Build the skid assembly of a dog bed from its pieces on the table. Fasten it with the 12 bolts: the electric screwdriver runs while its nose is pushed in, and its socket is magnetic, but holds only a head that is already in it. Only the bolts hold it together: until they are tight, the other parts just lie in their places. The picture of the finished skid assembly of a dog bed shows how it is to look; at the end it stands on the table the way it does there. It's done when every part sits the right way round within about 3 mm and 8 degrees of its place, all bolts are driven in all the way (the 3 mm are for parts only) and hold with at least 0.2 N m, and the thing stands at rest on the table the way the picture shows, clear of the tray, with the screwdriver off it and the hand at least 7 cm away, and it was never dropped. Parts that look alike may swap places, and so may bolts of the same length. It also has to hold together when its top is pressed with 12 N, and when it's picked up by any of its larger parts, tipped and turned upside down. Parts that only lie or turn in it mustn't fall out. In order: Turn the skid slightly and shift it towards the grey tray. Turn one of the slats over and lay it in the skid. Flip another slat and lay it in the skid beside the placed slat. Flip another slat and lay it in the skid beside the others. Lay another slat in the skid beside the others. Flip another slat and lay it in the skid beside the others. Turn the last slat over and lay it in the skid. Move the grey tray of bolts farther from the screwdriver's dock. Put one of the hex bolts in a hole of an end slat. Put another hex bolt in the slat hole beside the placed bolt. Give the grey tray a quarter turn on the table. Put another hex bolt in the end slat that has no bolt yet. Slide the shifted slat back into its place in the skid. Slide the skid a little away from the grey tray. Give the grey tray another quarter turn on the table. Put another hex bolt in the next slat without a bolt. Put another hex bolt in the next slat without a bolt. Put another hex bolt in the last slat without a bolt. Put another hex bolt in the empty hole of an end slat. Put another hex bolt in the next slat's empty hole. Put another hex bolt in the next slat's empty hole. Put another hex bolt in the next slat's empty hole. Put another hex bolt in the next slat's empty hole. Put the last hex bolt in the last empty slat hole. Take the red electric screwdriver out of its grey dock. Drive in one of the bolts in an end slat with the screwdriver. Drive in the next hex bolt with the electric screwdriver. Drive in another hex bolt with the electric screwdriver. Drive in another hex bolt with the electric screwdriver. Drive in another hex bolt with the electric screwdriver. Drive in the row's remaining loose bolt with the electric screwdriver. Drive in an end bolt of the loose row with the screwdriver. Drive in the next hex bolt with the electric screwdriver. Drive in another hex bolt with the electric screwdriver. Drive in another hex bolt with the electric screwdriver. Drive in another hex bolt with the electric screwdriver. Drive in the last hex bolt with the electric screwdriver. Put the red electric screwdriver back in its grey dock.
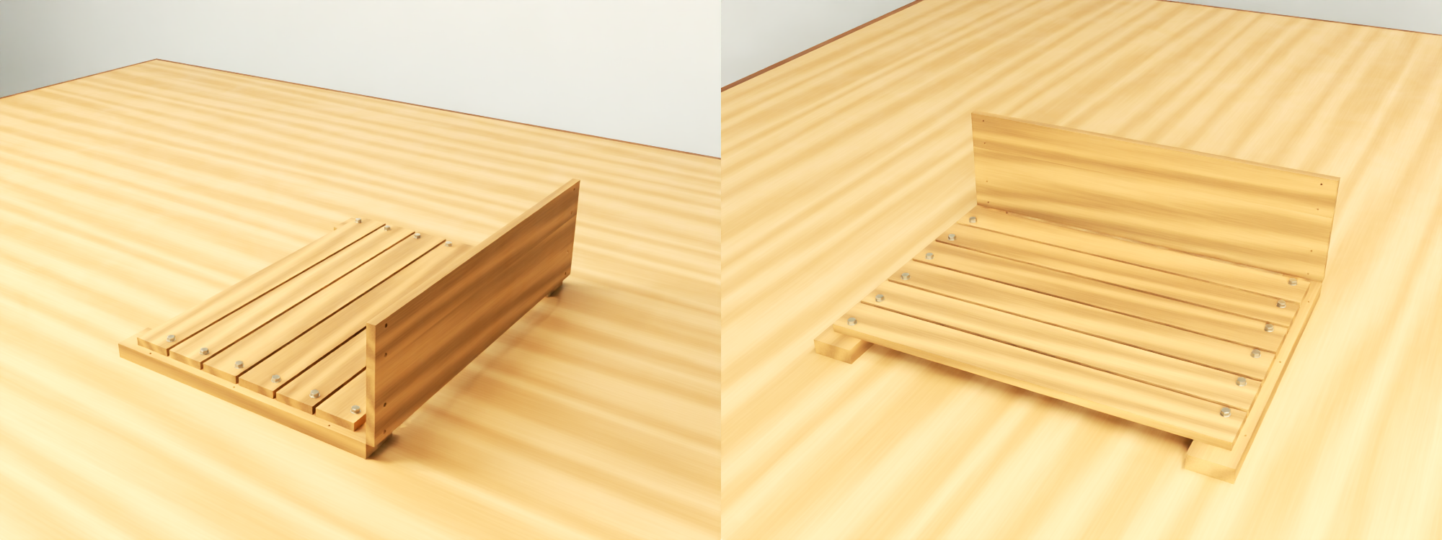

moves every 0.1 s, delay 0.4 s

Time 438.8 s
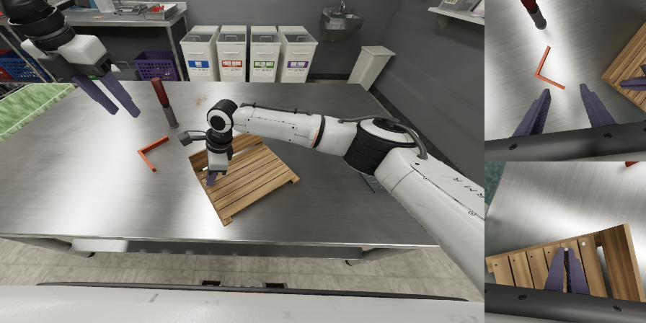C550 R473619325473596495480500598006e559550300 L420563344507598520597498477056e377522274 E502551

R503503500
R502503500
R501502500500501499500
R501502500500501499500
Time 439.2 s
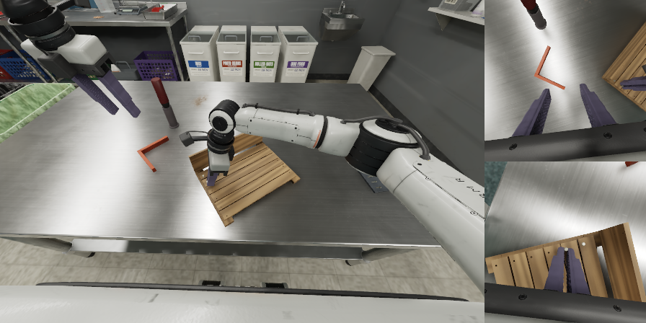C550 R473619325472596495480500598006e560550300 L420563344507598520597498477056e377522274 E502551

hold
hold
hold
hold
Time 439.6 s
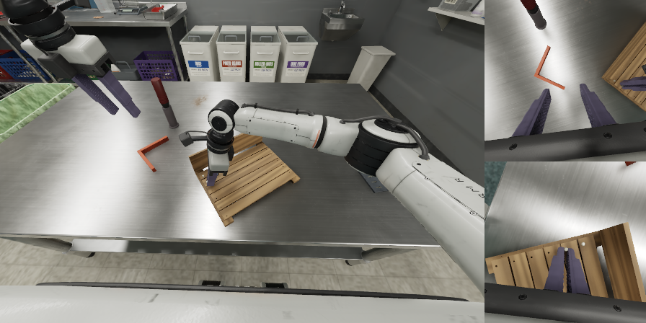C550 R473619325473596495481500598006e560550300 L420563344507598520597498477056e377522274 E502551

R500502500e460605453
hold
hold
hold
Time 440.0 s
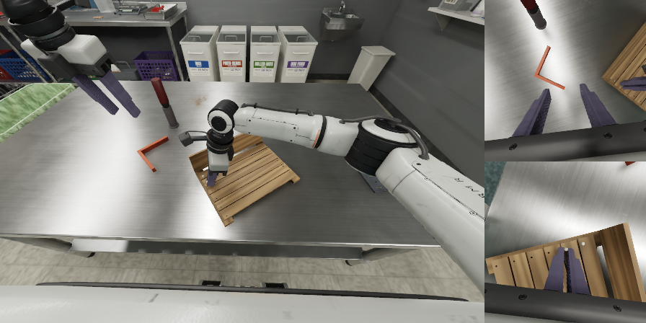C550 R473619325473596495481500598006e560550300 L420563344507598520597498477056e377522274 E502551

hold
R502505501
hold
hold
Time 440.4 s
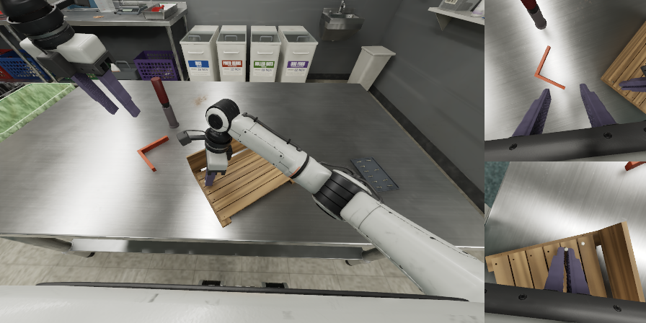C550 R472618325472596495481500598006e550576289 L420563344507598520597498477056e377522274 E502551

hold
hold
hold
hold
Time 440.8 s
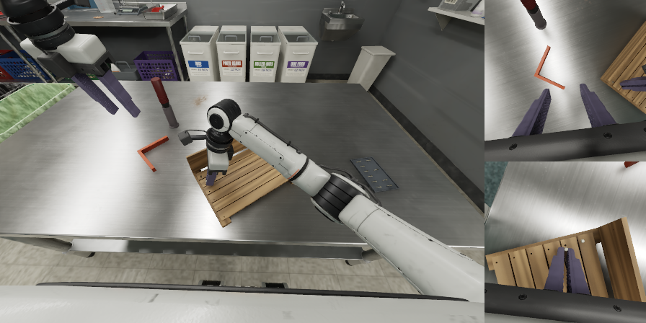C550 R472618325472596495481500598006e550575289 L420563344507598520597498477056e377522274 E502551

hold
hold
hold
hold
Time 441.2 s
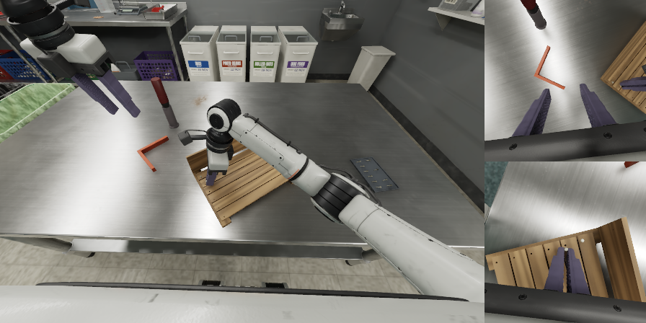C550 R472618325472596495481500598006e550575289 L419563344507598520597498477056e377522274 E502551

hold
hold
hold
hold
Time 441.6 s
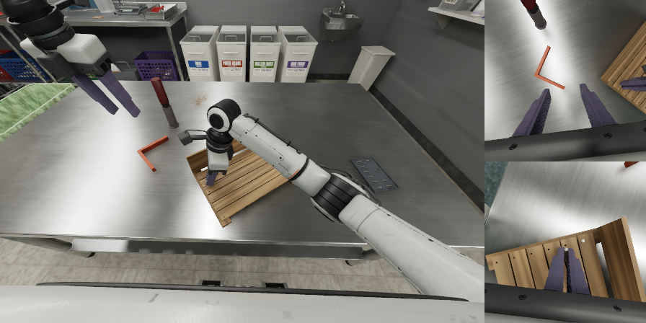C550 R472618325472596495481500598006e550575289 L419563344507598520597498477056e377522274 E502551

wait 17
R502504501
R502502501
R504497501500501498500
R507492501500501497500
R516487501501500495500
R528486502502500491500e514484511
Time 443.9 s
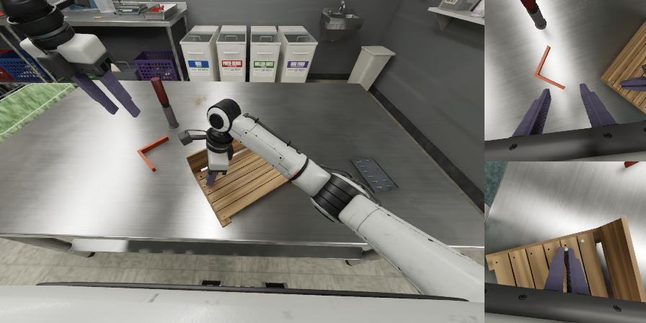C550 R473618325473596495481500598006e550575289 L420563344507598520597498477056e377522274 E502551

R539489503502501487500e523475516
R549492504502501485500e529470517
R554494504502501485500e533468514
R555496504502501485500e533466511
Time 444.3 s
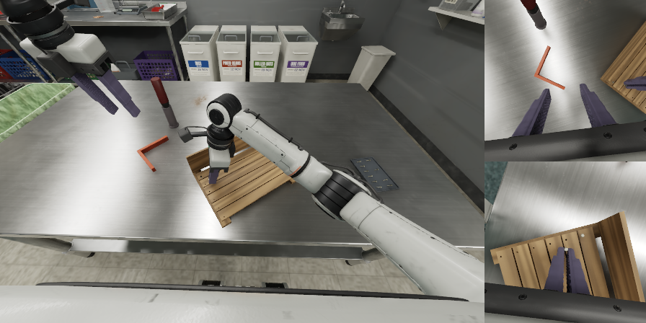C550 R478614325479598496482500598006e553571291 L420563344507598520597498477056e377522274 E502551

R555499504501501485500e531466508
R555500504501501485500e529466505
R555499504501501486500e526465503
R554499504501501486500e524464501
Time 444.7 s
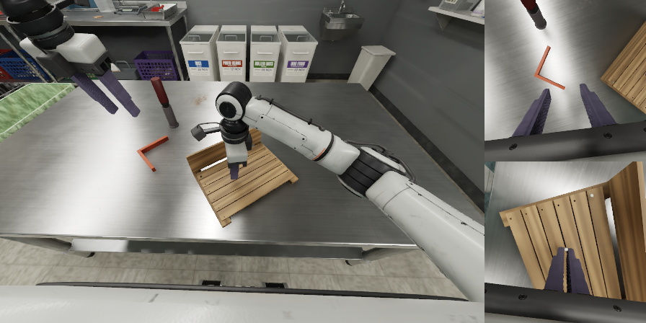C550 R500610327501600501483499599006e567558298 L420563344507598520597498477056e377522274 E502551

R554500505502501486500e521470498
R555500505502501487500e520475496
R555500504501501487500
R555500504501501486500e517489494
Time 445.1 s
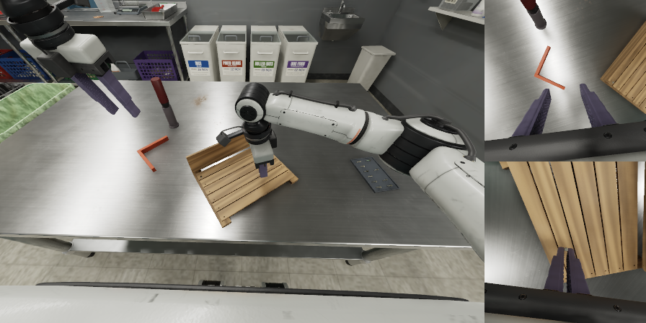C550 R525610328523597503485500599006e579542299 L419563344507598520597498477056e377522274 E502551

R554499504502501486500e514483495 Le500499500
R554500504502501487500
R554501504501501487500
R554500504502501487500e514496493
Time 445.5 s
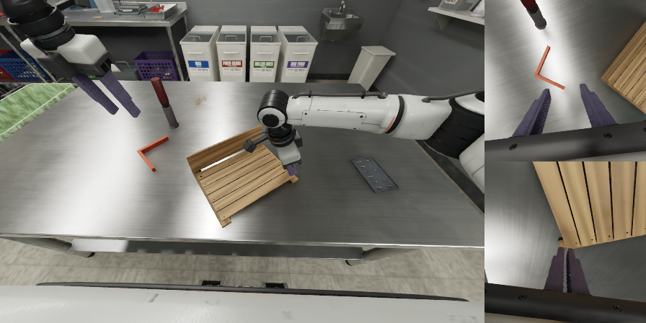C550 R549610330542591505486501599006e588534297 L420563344507598520597498477056e377521274 E502551

R553501503502501486500
R553501504502501486500
R554502504501501487500
R553502503501501487500
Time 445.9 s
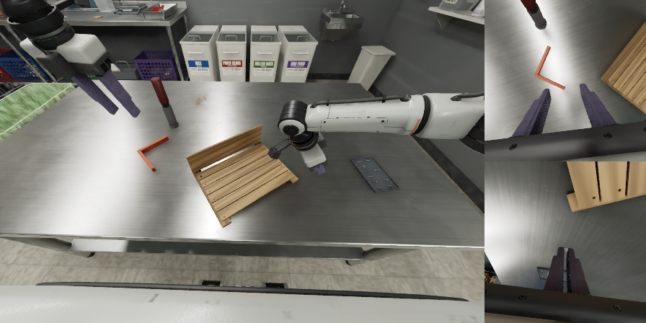C550 R573610332559580507488501599006e595531293 L419563344507598520597498477056e377522274 E502551

R552503502502501486500
R552505503502501486500
R550507504501500487500
R546509503501500488500
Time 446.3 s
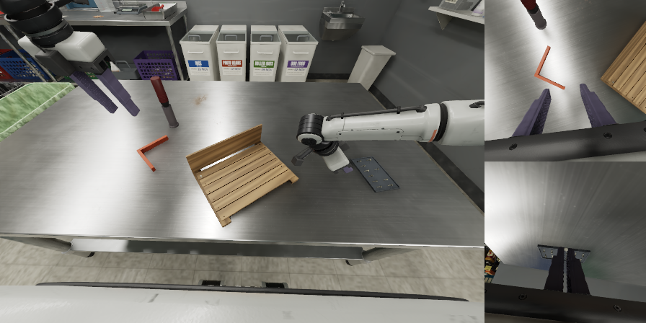C550 R598609333574566507490501599006e601531290 L419562344507598520597498477056e377522274 E502551

R537511502501500491500
R526513502501500494500
R514512501501500497500
R504510500
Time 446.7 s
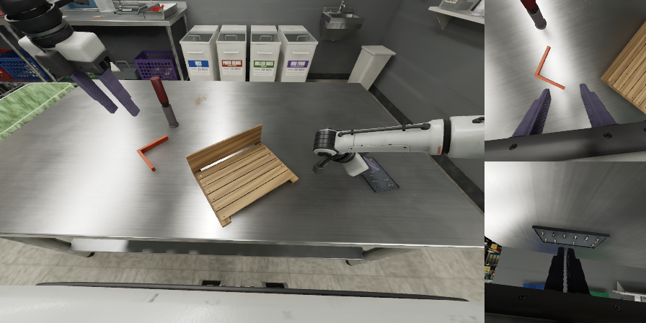C550 R620612335587550507491501600006e604536288 L420562344507598520597498477056e377522274 E502551

R500507500
R500505501
hold
R499501500500500500514
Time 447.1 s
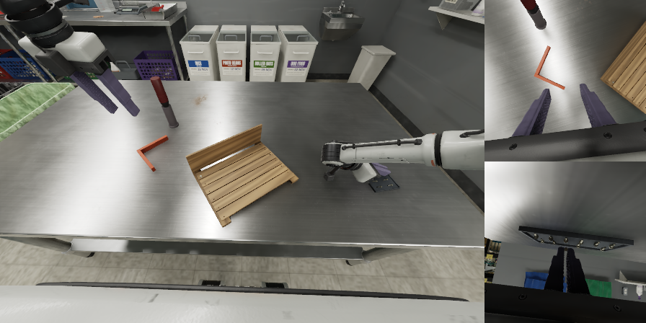C550 R630617335590542507492501600006e604540287 L419562344507598520597498477056e377522274 E502551

R499502500500500500505
hold
hold
hold
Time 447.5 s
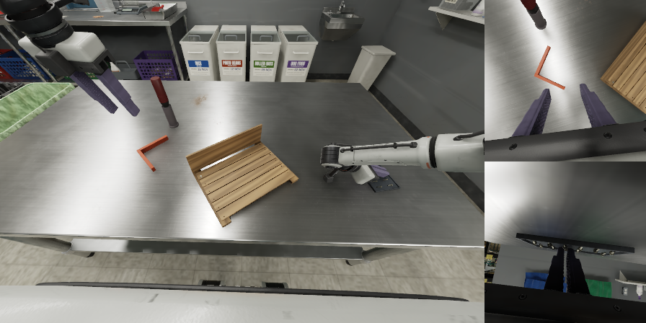C550 R630618335591542507492500600006e604541288 L420562344507598520597498477056e377522274 E502551

hold
hold
R500500500
R499497500
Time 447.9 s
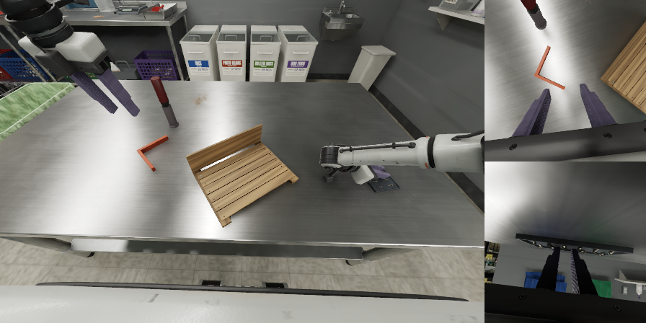C550 R630618335591541507492501600012e604541288 L420562344507598520597498477056e378522274 E502551

R494494499
R486492498
R477493498
R472495498e487498509
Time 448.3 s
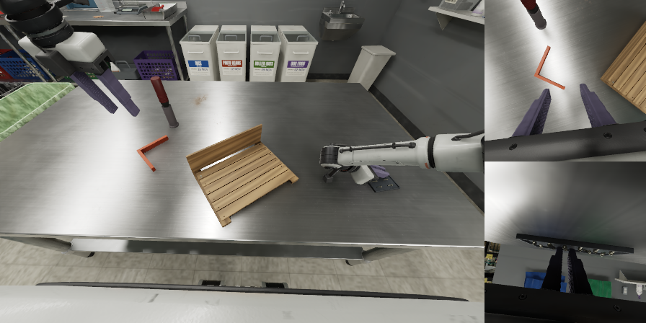C550 R630618335591542507492501600011e604540288 L420562344507598520597498477056e377522274 E502551

R475497497 Le499498499
R481498498
R488500499
hold
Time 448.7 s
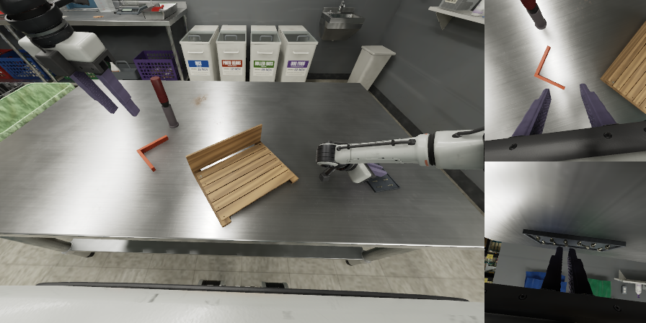C550 R622615335590542507492500600011e601539290 L419562344507598520597498477056e377522274 E502551

hold
hold
hold
hold
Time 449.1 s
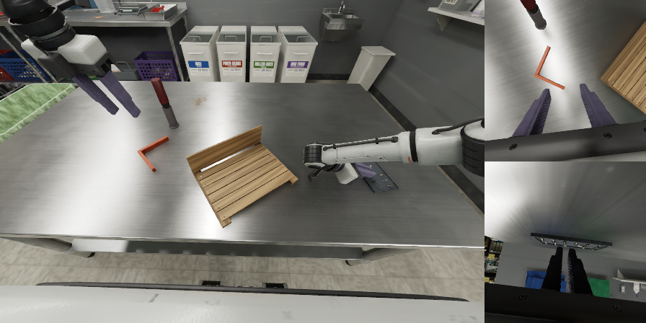C550 R615615334590542507492500600011e597540292 L420563344507598520597498477056e377522274 E502551

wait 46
R502500500
R507501501
R514501501
R521502502
R526503503500499500500
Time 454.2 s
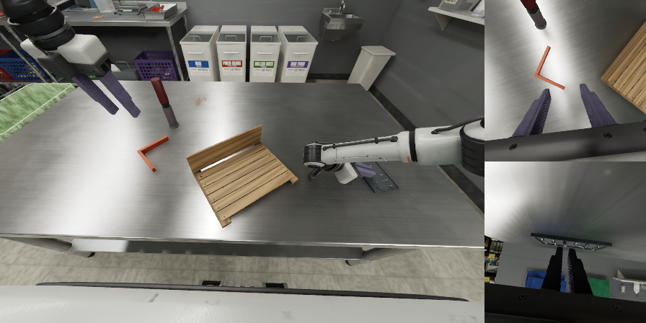C550 R615615334590542507492501600011e597540292 L420563344507598520597498477056e377522274 E502551

R525503502
R521504501
R512506502
R505507501
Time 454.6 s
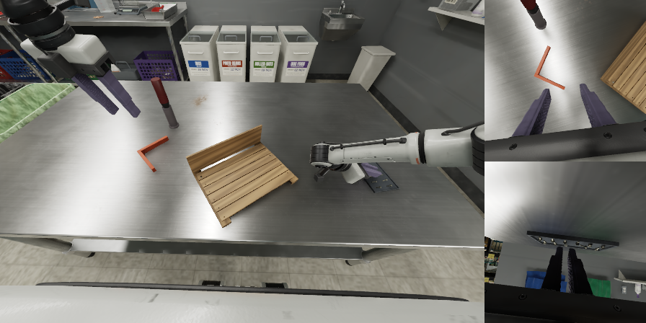C550 R624616335590542508491501600011e602540289 L420563344507598520597498477056e377522274 E502551

R500506500
R499504500
hold
R500503500
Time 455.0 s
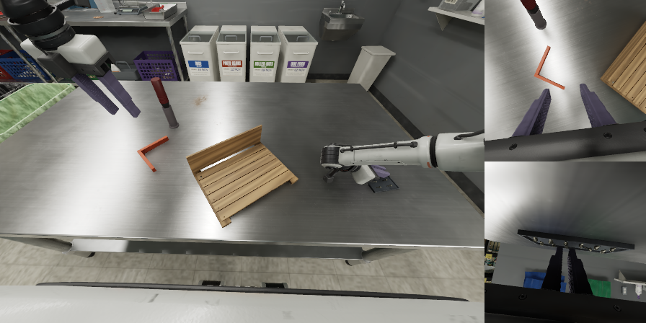C550 R630619335590542508491501600011e604541288 L420563344507598520597498477056e377522274 E502551

R500503500500500501489
hold
hold
hold
hold
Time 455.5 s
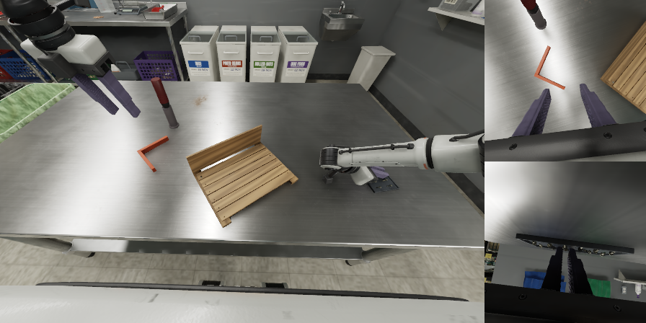C550 R630619336591541508491500600011e603541288 L420563344507598520597498477056e377522274 E502551

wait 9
R500502499
R499499499
R495494499499499503500
R487486499499499505500
R477482499500500508500
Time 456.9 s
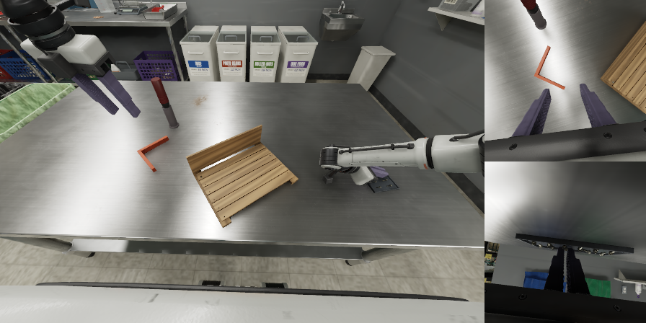C550 R630619336591541508491500600006e604541288 L420563344507598520597498477056e377522274 E502551

R465484498499500511500
R456487497498499513500
R452491497498499514500
R450494497498499514500e494490504
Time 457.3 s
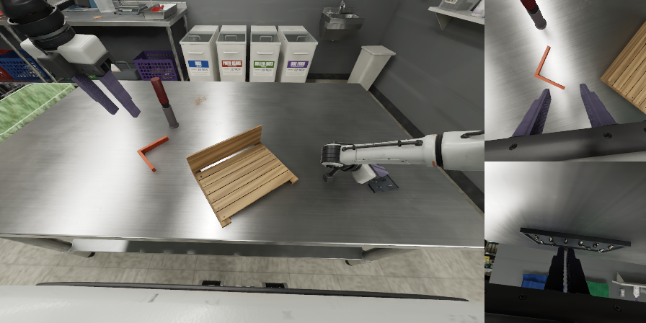C550 R626615335588547509490501599006e606536287 L419563344507598520597498477056e377522274 E502551

R449495497498499514500
R447495497498499514500
R447497496498499514500
R448498496498498513500
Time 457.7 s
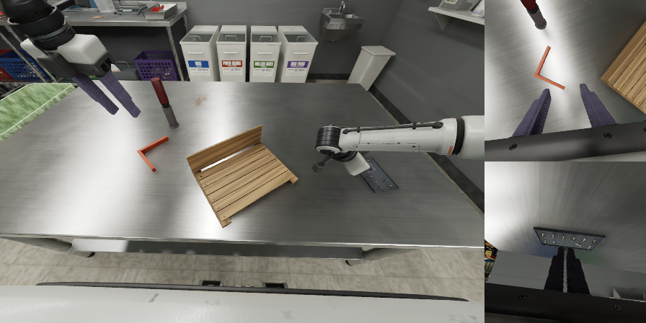C550 R607610334576564509488500599006e605532287 L420563344507598520597498477056e377522274 E502551

R448498496498498513500e486497508
R447497496498499513500
R447497496497499513500
R447498496498499513500
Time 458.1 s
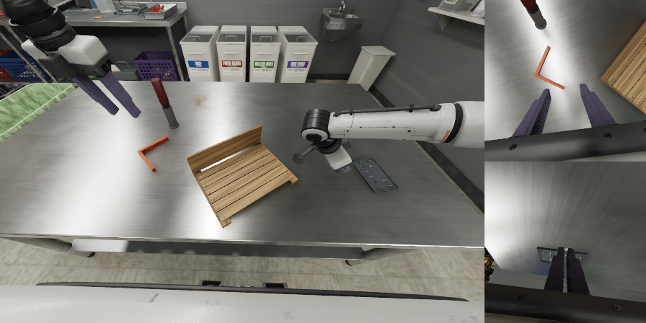C550 R583609333561579509486500599006e600531291 L420564344507598520597498477056e377522274 E502551

R447499496498499513500
R448499496498498513500e482501508
R447498496498498513500
R446498496498499513500
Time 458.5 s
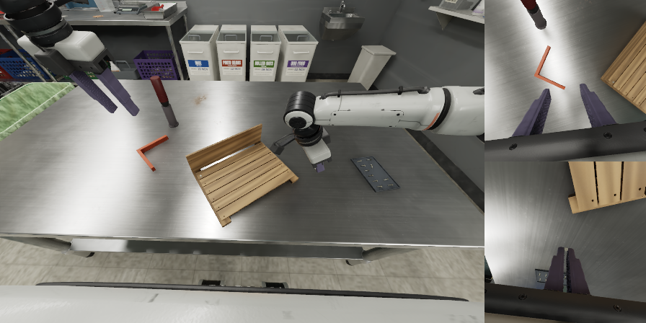C550 R559606331545589507483501599006e593530295 L419562344507598520597498477056e377521274 E502551

R447499496497499513500
R448498497498499513500
R447499496498499513500
R447500496498498513500e478505505
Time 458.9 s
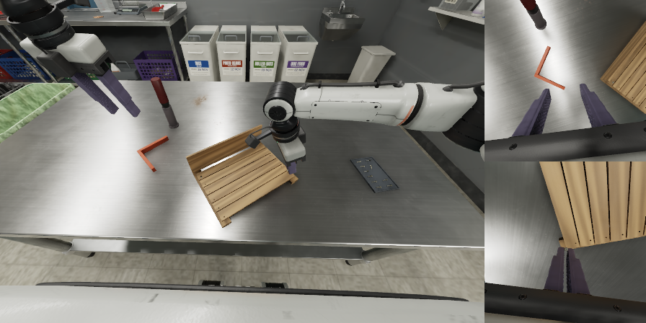C550 R536607329526596505481500598006e584532298 L420563344507598520597498477056e377522274 E502551

R447500496497498513500
R447500495497499513500
R447502495498499513500
R448503496498498513500
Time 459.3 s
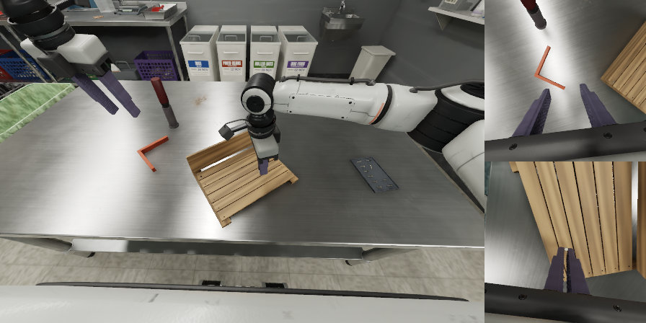C550 R512606327507600501480500598006e574535301 L420563344507598520597498477056e377522274 E502551

R452505496498499512500
R459507497498499510500e482510499
R471507498499499507500
R483506499500500504500
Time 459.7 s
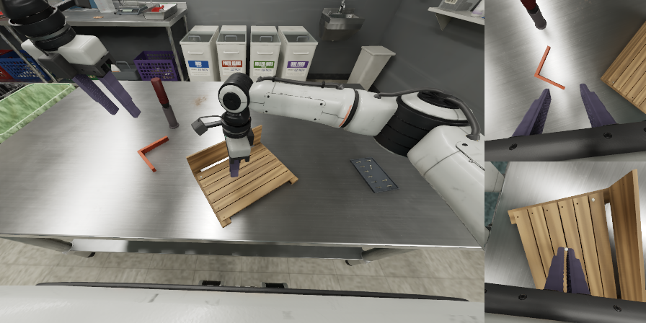C550 R488607325488599497477501597006e564541302 L420564344507598520597498477056e377522274 E502551

R493503500
hold
hold
hold
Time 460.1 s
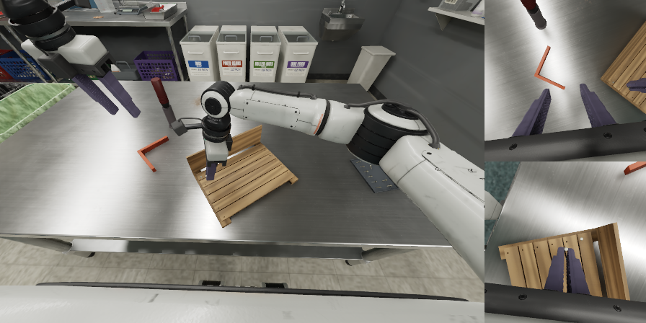C550 R472610324476597494476500597006e557544301 L420564344507598520597498477056e377522274 E502551

hold
hold
hold
hold
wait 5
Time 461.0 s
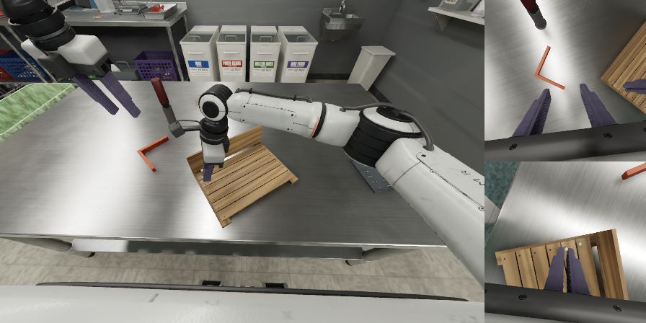C550 R471611324475597494476500597006e557544301 L420564344507598520597498477056e377522274 E502551

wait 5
R499503500
R499509499
R500514499
R500515501
R500513501
R500510500
R500506501
hold
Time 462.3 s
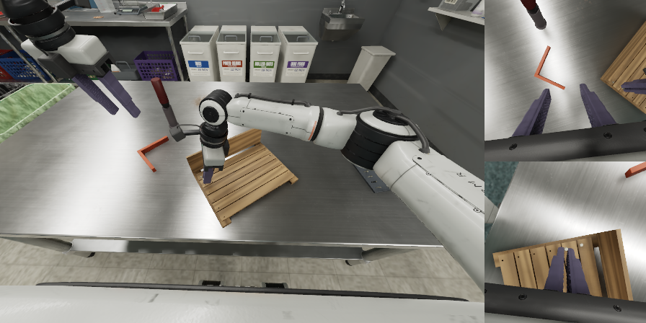C550 R471615324475597494476500597006e556547301 L420564344507598520597498477056e377522274 E502551

R500500501
R499500500
hold
R499500499
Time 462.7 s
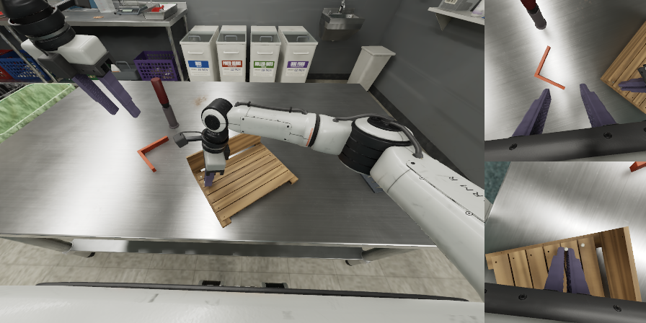C550 R471619324475597494476500597006e556549300 L420563344507598520597498477056e377522274 E502551

R499500498
R500500498
R501500498
R502500499
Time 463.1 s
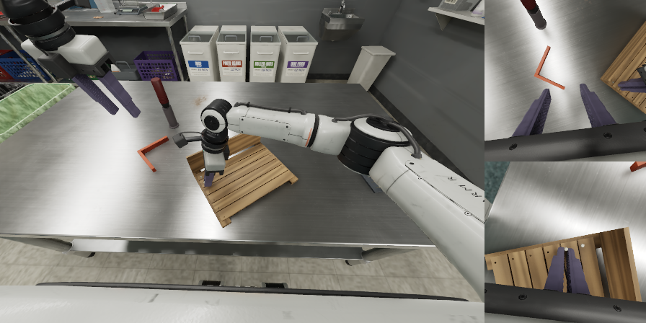C550 R471619324475597494476500597006e556549300 L420564344507598520597498477056e377522274 E502551

R502500500
R501500501
R500501502
hold
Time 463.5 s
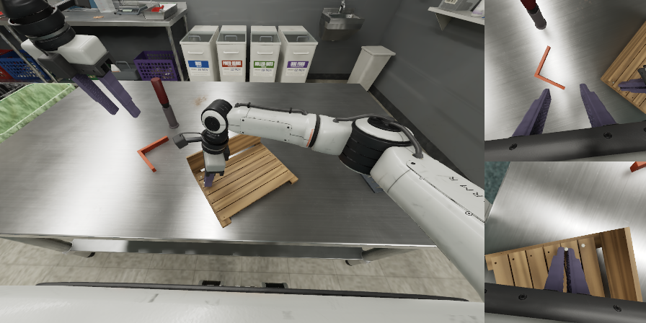C550 R471619324475597494476499597006e557549300 L420564344507598520597498477056e377522274 E502551

R499501501500500500500
R499501500
hold
R500502500
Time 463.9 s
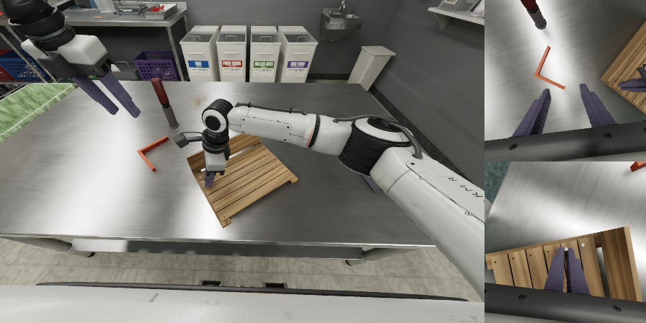C550 R471619324475597494476500597006e556549300 L420564344507598520597498477056e377522274 E502551

hold
hold
hold
hold
hold
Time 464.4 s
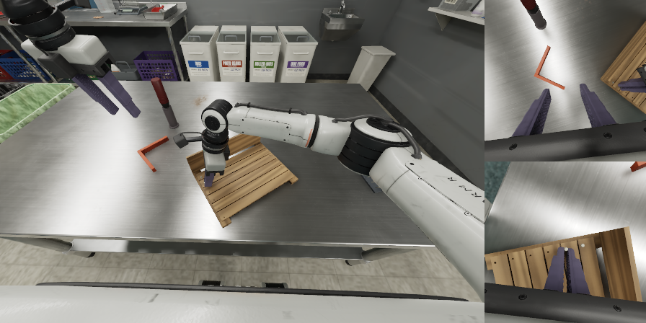C550 R471619324475597494476500597006e556549300 L420563344507598520597498477056e377522274 E502551

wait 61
R500501500500500500515
R500501500500500500505
hold
hold
hold
hold
R500500500
R500497499
R502491500500501500500
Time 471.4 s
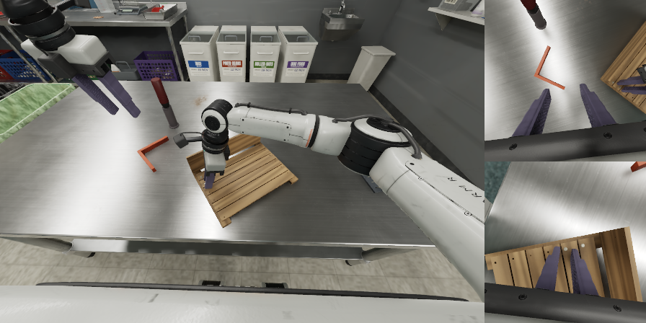C550 R471619324475597494476500597011e556549300 L420563344507598520597498477056e377522274 E502551

R507482501500504500500
R515476503500508500500e518485503
R525473505500513500500
R534472506499517499500
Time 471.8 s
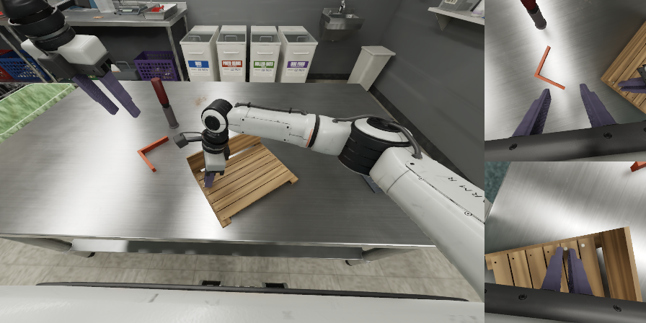C550 R471618324475597494476500597011e557548300 L420564344507598520597498477056e377522274 E502551

R540473506499519499500
R543475506500520499500
R544476507500520499500
R545477508499519499500e536485490
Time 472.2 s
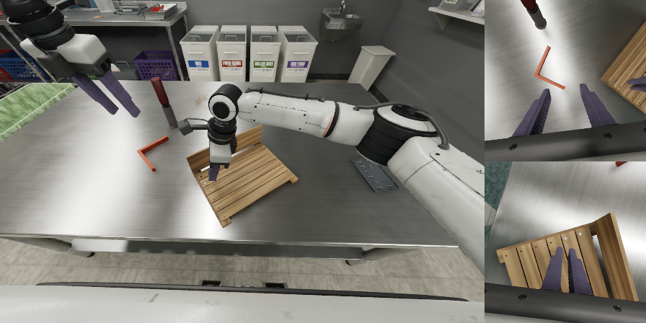C550 R480607325474597498492500600011e568541301 L420563344507598520597498477056e377522274 E502551

R545477508499518499500
R545478507499518499500
R545479507499518499500
R545479507499518499500
